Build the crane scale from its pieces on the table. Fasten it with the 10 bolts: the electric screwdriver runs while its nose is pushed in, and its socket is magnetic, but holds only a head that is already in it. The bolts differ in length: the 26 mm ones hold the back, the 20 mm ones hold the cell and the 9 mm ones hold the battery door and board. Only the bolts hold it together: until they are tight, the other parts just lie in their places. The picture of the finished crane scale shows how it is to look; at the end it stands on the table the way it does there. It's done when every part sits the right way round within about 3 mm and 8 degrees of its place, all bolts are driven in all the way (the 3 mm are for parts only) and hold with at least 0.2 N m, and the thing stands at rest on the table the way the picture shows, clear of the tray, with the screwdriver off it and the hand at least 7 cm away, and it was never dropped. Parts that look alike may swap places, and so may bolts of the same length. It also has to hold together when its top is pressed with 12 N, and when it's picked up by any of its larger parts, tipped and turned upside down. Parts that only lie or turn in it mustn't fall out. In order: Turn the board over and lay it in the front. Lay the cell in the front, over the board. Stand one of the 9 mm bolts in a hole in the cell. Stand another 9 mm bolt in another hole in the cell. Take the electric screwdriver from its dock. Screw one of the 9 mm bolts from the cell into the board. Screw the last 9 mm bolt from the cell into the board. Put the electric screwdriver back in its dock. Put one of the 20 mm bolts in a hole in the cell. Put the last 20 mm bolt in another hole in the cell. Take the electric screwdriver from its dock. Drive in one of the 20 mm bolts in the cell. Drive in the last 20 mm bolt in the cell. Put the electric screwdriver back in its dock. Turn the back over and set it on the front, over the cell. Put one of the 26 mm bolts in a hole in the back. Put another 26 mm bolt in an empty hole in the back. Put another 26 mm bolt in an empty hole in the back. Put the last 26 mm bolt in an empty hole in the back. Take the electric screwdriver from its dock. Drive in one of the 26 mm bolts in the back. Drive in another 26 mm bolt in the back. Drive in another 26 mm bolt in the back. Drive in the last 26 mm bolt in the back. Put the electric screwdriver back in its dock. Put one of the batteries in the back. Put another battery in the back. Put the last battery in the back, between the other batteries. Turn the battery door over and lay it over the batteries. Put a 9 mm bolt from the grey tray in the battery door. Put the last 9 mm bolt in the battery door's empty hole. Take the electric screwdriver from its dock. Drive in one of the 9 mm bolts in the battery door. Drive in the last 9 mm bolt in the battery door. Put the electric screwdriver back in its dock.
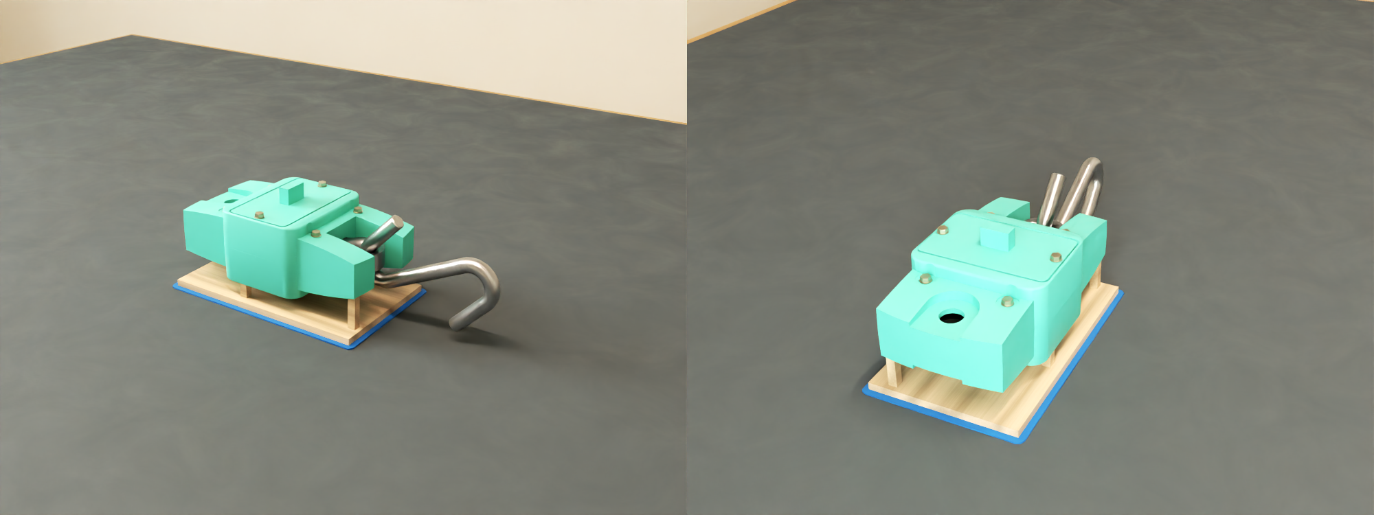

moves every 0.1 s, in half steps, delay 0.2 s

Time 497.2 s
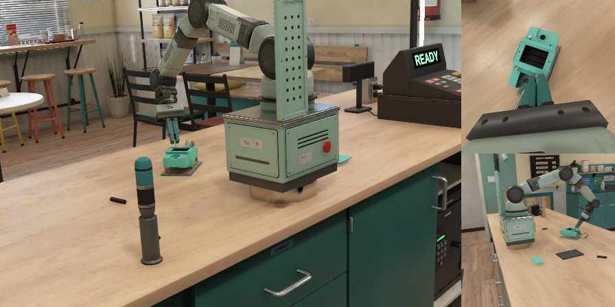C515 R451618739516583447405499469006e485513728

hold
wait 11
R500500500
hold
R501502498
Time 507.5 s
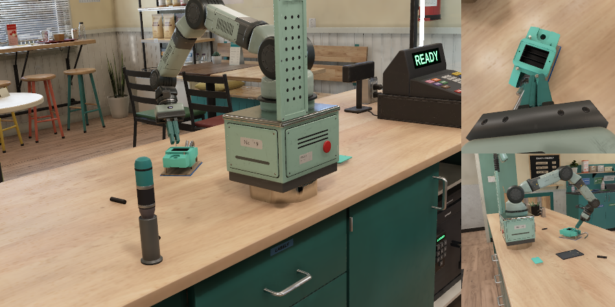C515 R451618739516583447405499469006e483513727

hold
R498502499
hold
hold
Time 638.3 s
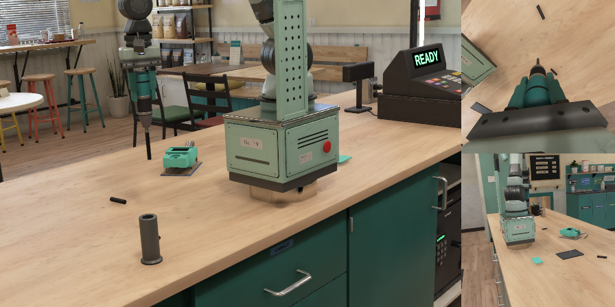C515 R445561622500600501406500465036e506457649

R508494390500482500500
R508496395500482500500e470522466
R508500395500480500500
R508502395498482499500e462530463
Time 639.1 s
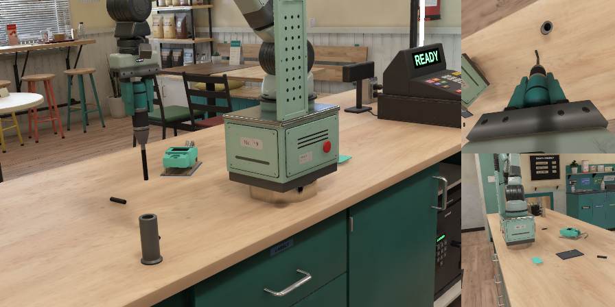C515 R449561576500600500420501441036e494467633

R511536410498484499500
R507558441500490500500
R503574475500496500500
R502578494
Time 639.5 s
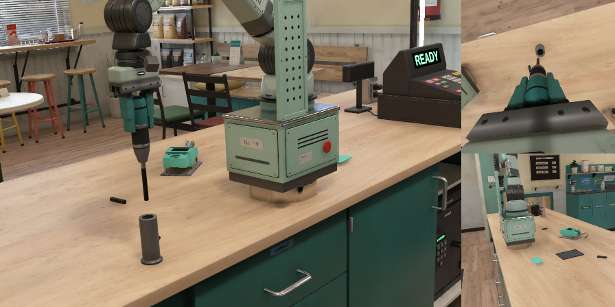C515 R452567554500600500429500430036e489477619

R503568499
R500554500
R499542502
R499528502
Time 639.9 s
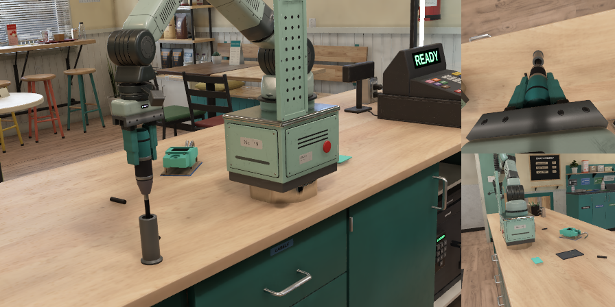C515 R453583551500600500430500429036e486484613

R499516502
hold
R500500500
hold
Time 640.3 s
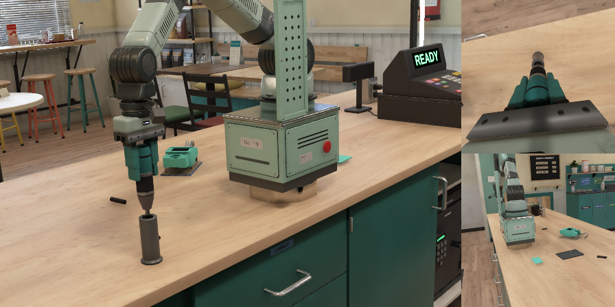C515 R452590551500600500430500429036e484487611

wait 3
R500504500e495504502
R500512500
R501518503
R502518501
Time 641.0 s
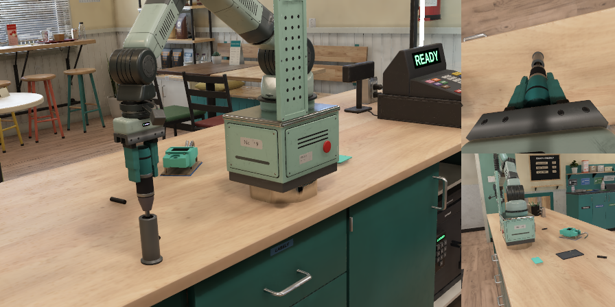C515 R452591551500600500430500429036e484487611

R498516499
R498512499
R499508502
R500506500
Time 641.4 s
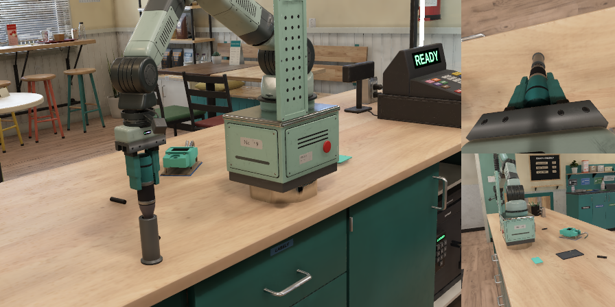C515 R452596551500600500430500429036e483489610

hold
R500500500
R500500500
hold
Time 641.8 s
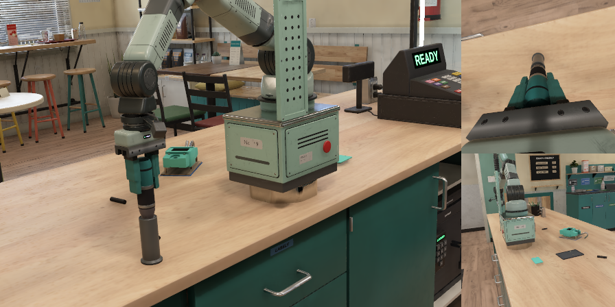C515 R452597551500600500430500429036e482490609

hold
hold
hold
hold
R500502500499500502520
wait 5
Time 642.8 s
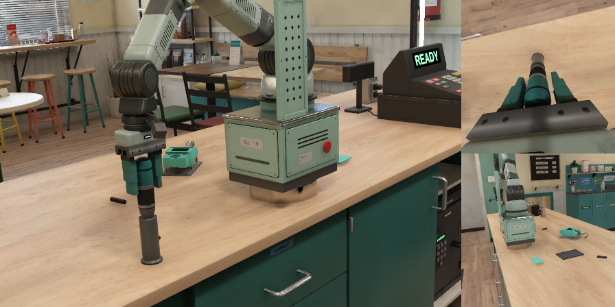C515 R452597551499600500430499429056e482490609

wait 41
R502490501
R502474501
R500448500
R499424502
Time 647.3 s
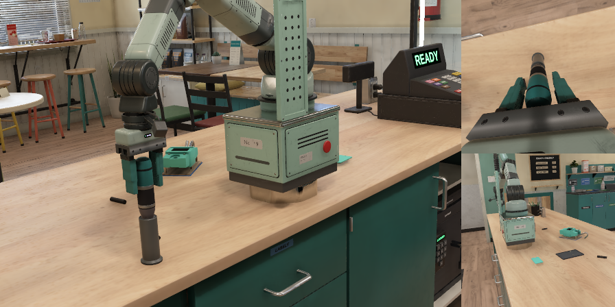C515 R453596551499600500430499429056e483490609

R498406506
R492406516501506498514
R482438544501518498500
R469478574500530500500
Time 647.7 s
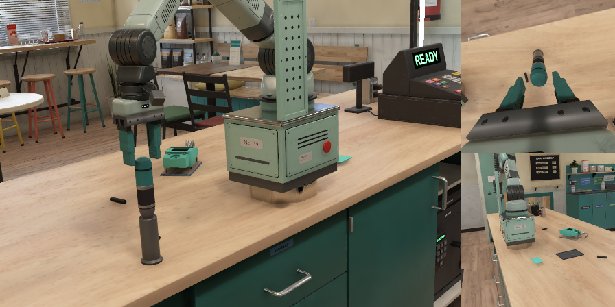C515 R452579552499600500430499429056e486482614

R463508591500538500500
R465522591500538500500e489486543
R463532591500538500500
R463540591501538498500
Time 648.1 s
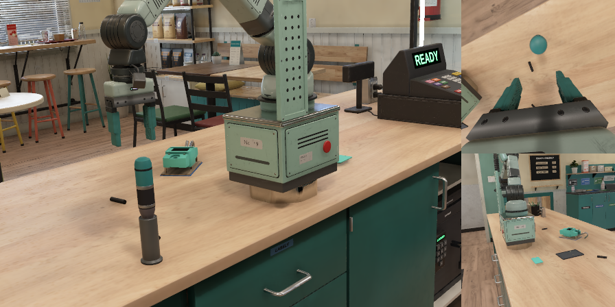C515 R447574565500600500417499444070e488475623

R465544590503536499500
R465546591502538501500
R467544590500538500500
R467542592500536500500
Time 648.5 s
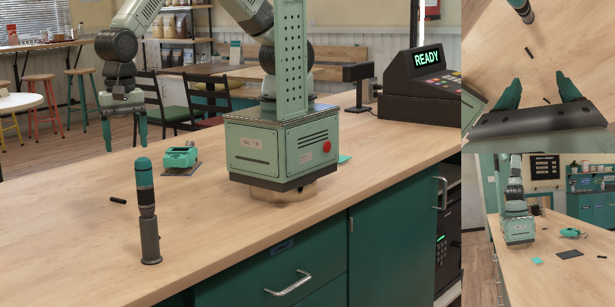C515 R439583584500600500405500469070e484474630

R467544592500536500500
R469546586500536500500
R467548590500538500500
R467548590500536500500
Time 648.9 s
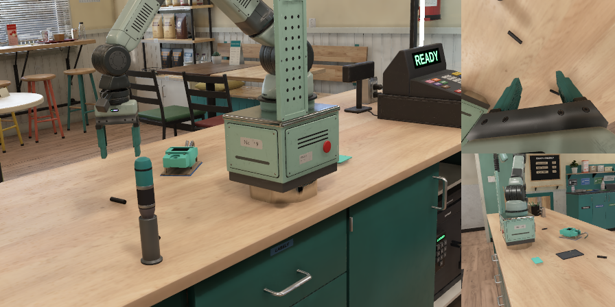C515 R431592604500600500400500496070e480476636

R469550591499536502500
R475554587499536502500
R475556587500536500500
R474560584500534500500e460540539
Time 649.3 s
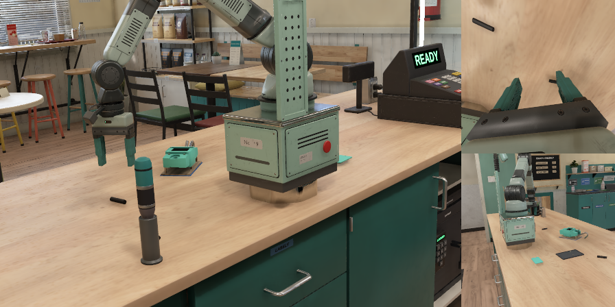C515 R424604626500600500404500527070e472481642

R475560576502530501500
R478558566502528501500
R482556555500524500500
R487552542499518502500
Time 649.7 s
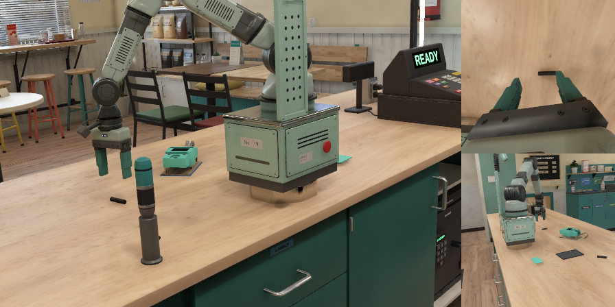C515 R418617643500600500413500550070e464490649

R494548523499510502500
R496540511500504500500
R501530504
R502520501
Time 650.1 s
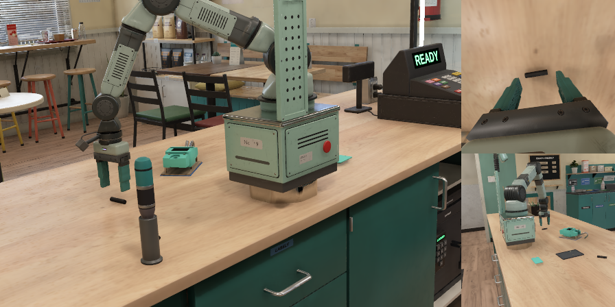C515 R416628650500600500420500560070e458499654

hold
hold
hold
R500500500
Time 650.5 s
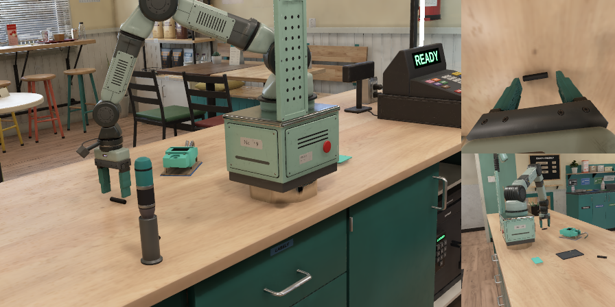C515 R416632651500600500420500560070e456502654

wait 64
R502502501500500500496
R509504503
R515508505
R511512504
R506514502
R502512501
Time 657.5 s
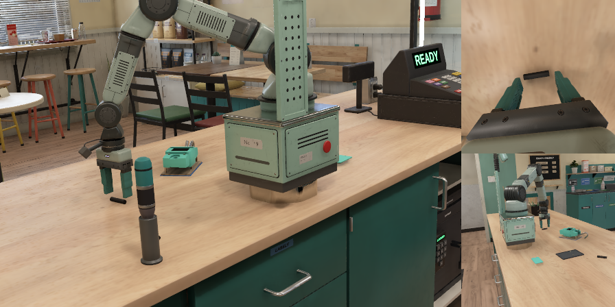C515 R418633651500600500420500560066e456502654

R500508500
R500504500
R500502500
R500502500500500500494
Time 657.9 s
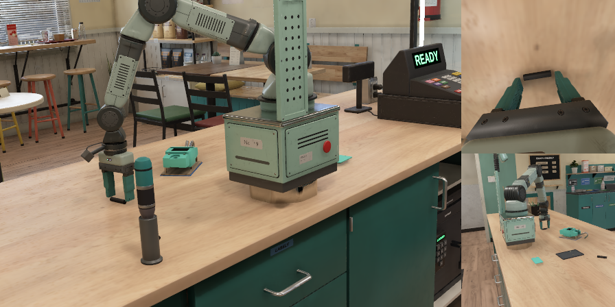C515 R418635652500600500420500560066e455504654

R500500500
hold
R500500500500500500494
hold
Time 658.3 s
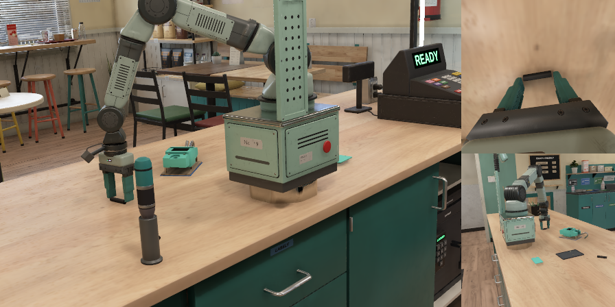C515 R418635652500600500420500560061e455504654

R500500500500500500494
hold
hold
hold
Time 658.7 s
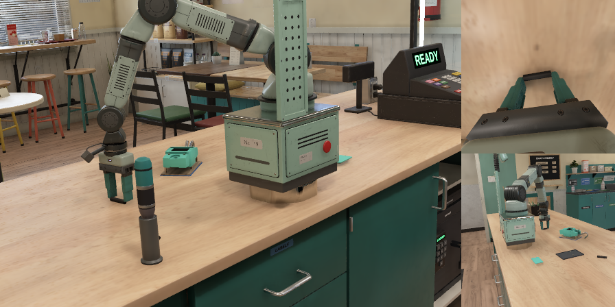C515 R418635652500600500420500560054e455504654

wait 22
R500496500
R501486498
R503472503
R509454516500498500500
R519444537500494500500
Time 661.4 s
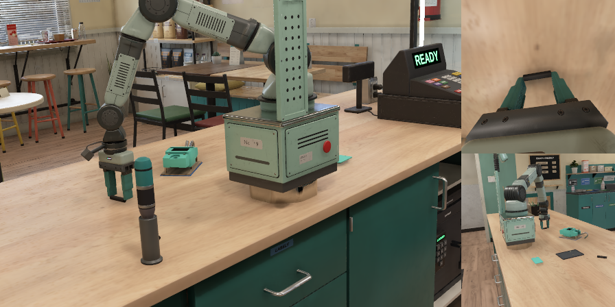C515 R418634651500600500420500560053e456503654

R528446559500490500500e530448551
R534456576500488500500
R538464582501486498500
R541468587501484498500
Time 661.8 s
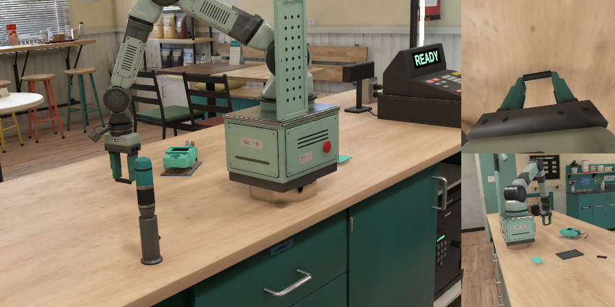C515 R422623659500600500417500556053e461493660

R543472588500484500500
R544476588500486500500
R546480591501486498500
R544482588501486498500
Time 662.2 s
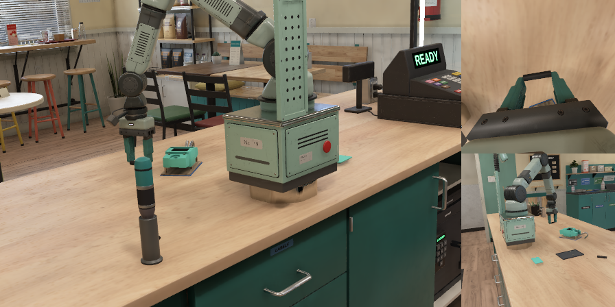C515 R432616680500600500411500546053e468485674

R545482587500484500500e544484567
R545482587500484500500
R548486585500486500500
R548490585500486500500
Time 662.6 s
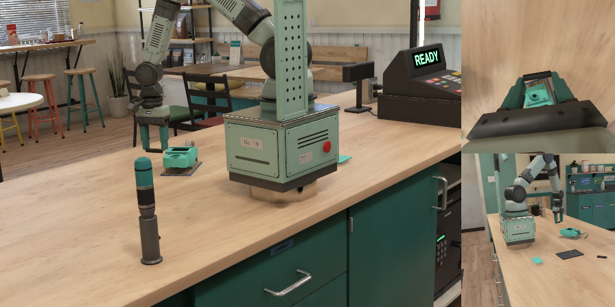C515 R441612699500600500406500535053e477481688

R547496581500486500500
R541504570501488498500
R535512562501490498500
R525520543502492501500
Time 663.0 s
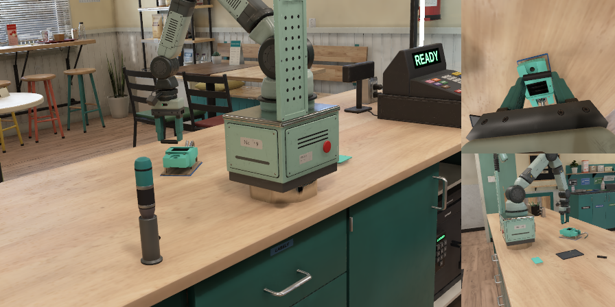C515 R451610717500600500403500525053e486479701

R514526526
R507530511500498500500
R503524503
R502514501
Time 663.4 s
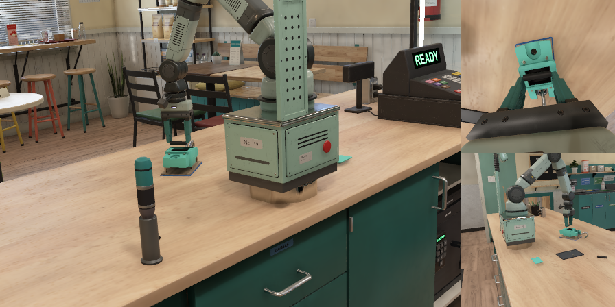C515 R456615725500600500402500521053e489482708

R500506500
hold
hold
hold
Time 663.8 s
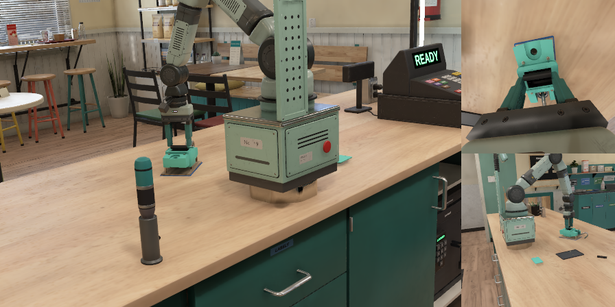C515 R456617725500600500402500520053e487485709

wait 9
R500502500
R500506500
R500510500
R497510501
R497510501
R497508501
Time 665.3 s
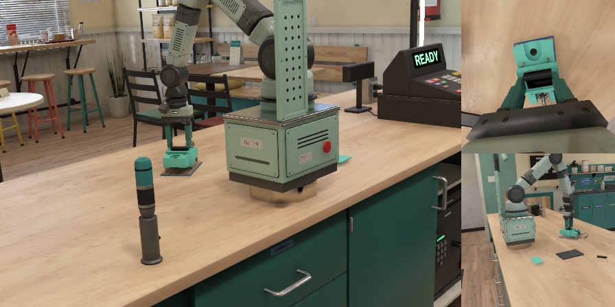C515 R456618725500600500402500520053e486486709

R497506501
R500504500
hold
R500502500
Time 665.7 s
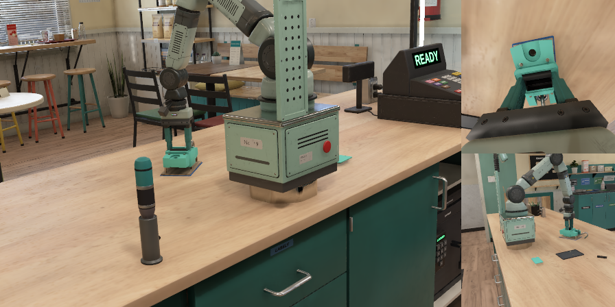C515 R455620725500600500402500520053e485487710

hold
hold
R498502499
hold
hold
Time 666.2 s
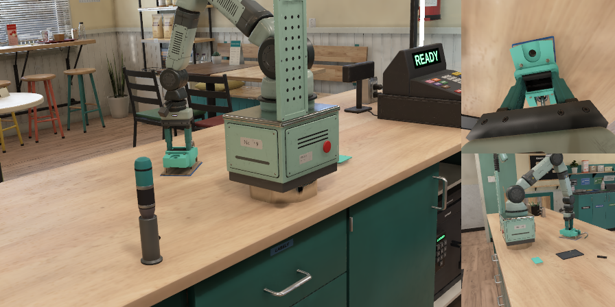C515 R455621725500600500402500520053e485487710

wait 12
R499500502500500500515
R499500502500500500504
hold
hold
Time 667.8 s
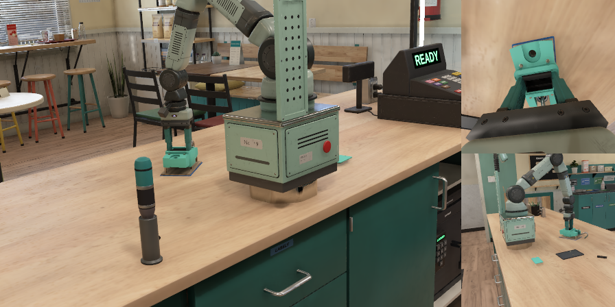C515 R455621725500600500402500520054e485487710

hold
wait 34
R501492498e509494503
R501482498
R505468504500502500500
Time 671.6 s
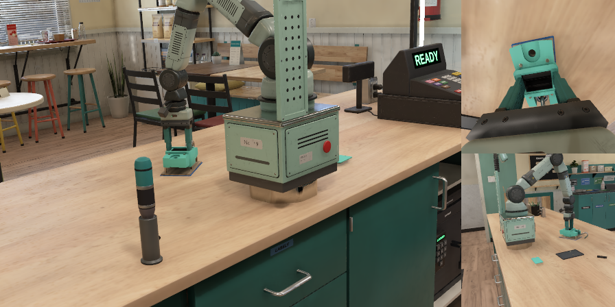C515 R455621725500600500402500520057e485488710

R512458513500506500513
R531458531500516500500
R552462551500524500500
R565474568500530500500
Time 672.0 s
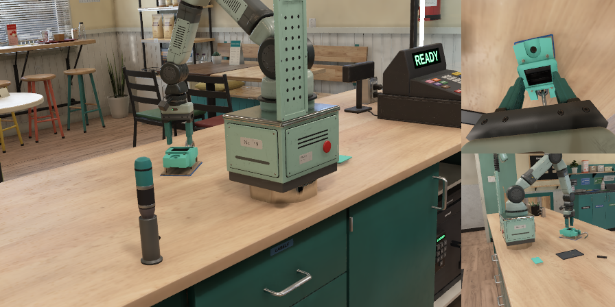C515 R457615726500600500403500522057e489483710

R569486574500534500500
R572494577500536500500
R570500572500534500500
R573504573500534500500
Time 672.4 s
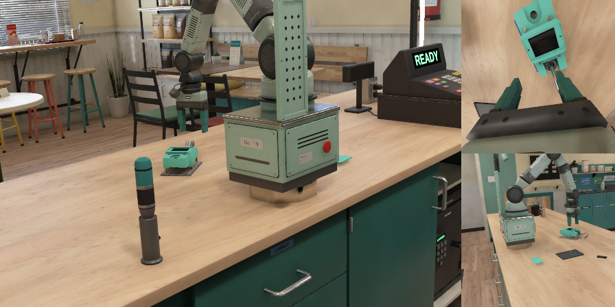C515 R469609740500600500410500543070e501479714

R574506572500532500500e548512537
R575506574501532498500
R576508579501534498500
R573512575500534500500
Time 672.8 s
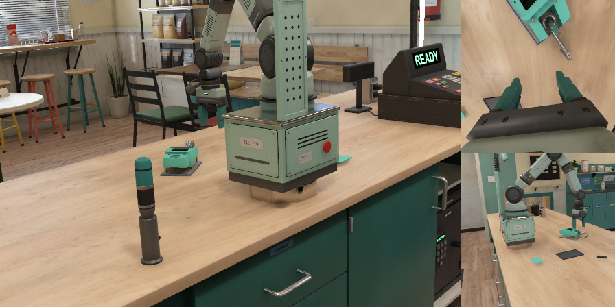C515 R483609753500600500421500562070e510481721

R574512572500534500500
R575512570500532500500
R574512567502532501500e543528533
R575516568502534501500
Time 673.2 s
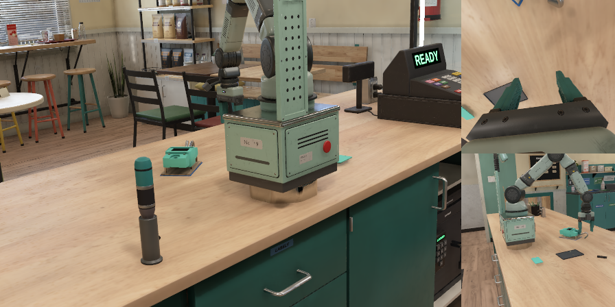C515 R501611772500600499442501582070e519486729

R574520567500532500500
R577522568501532498500
R577520564501532498500
R570524559502530501500
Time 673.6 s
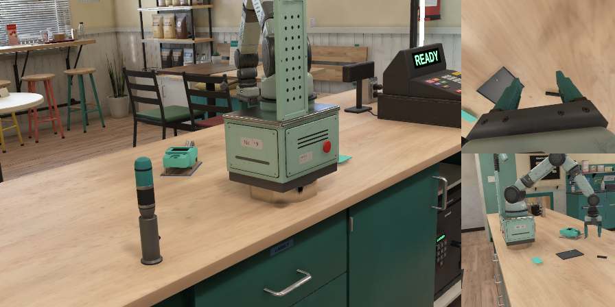C515 R517615787500600500464500593070e528493736

R565530556502526501500
R554536550502522501500
R540540536500518500500
R526542522500512500500
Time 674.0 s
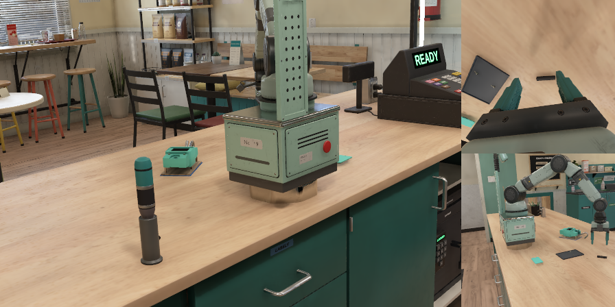C515 R530619798500600500483500599070e535503743

R512540509e512534513
R503532503
R501520503
R499508502
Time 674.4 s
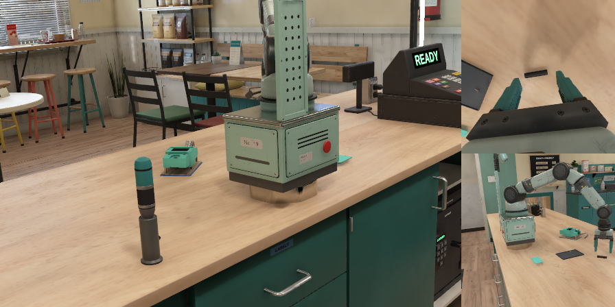C515 R538629805500600500494500600070e538513747

R500502500
hold
hold
R500500500500502500500
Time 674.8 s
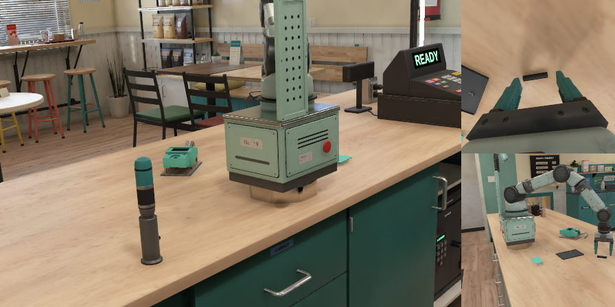C515 R538632805500600500494500600070e538515747

hold
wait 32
R500500500500500500496
R495502496
R488506493
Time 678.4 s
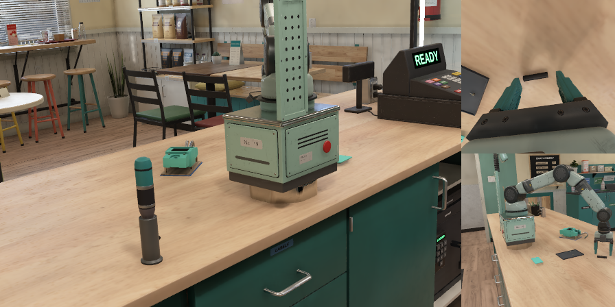C515 R538632805500600500495500600070e538515747

R488510493
R493516495
R497514497
R499510497
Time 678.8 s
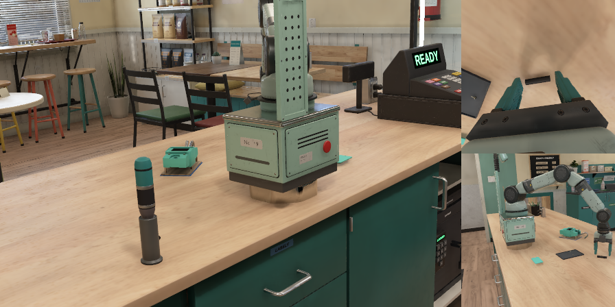C515 R536633804500600500495500600066e537515747

R500506500
R500504500
hold
R500500500500500500494
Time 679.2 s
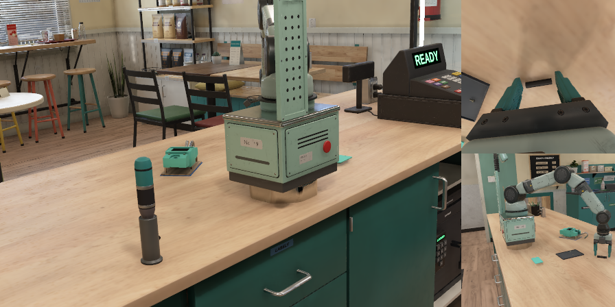C515 R536635804500600500495500600066e537517748

hold
hold
R500500500500500500494
hold
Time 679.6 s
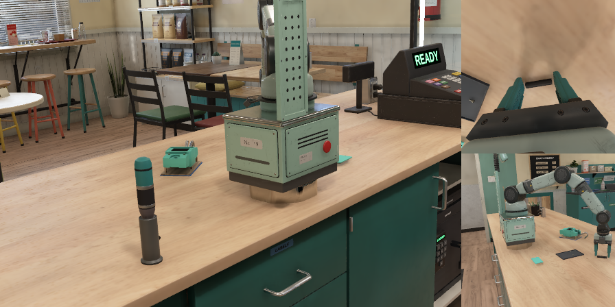C515 R536635804500600500495500600060e537517748

R500500500500500500494
hold
R500500500500500500494
hold
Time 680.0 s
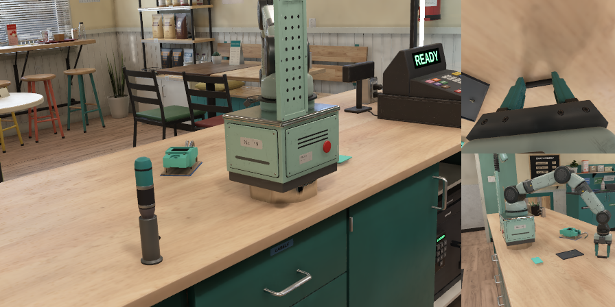C515 R536635804500600500495500600053e537517748

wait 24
R500494500
R500482500
R492464493500496500500
R478446484500492500500
R462438471500484500500
R444444454500474500500
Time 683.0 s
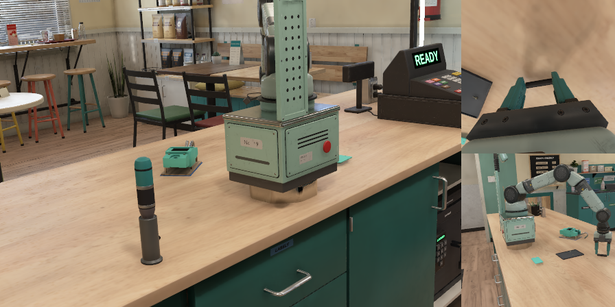C515 R535631803500600500494500600053e537513747

R430454441500468500500
R425462432500468500500
R419468430498466499500e468448465
R419474430498464499500
